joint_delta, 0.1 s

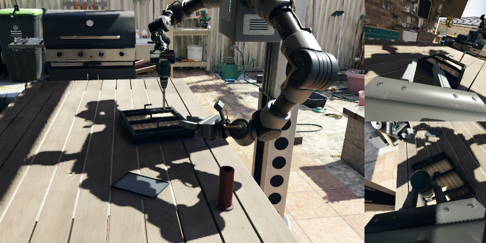R joints 63 47 -92 121 -35 -1 -124, 381 -79 210, -6 77 -63, 100 8 0, 36. L joints -22 60 -55 103 45 31 -140, 312 323 132, 81 -58 -2, -58 -81 1, 40. Torso joints 839. Base. Camera 407 1458 543, -7 -94 -34, -100 7 2

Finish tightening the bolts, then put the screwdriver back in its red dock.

R501502502507500493508490 L500500500501500499500500 B500500500
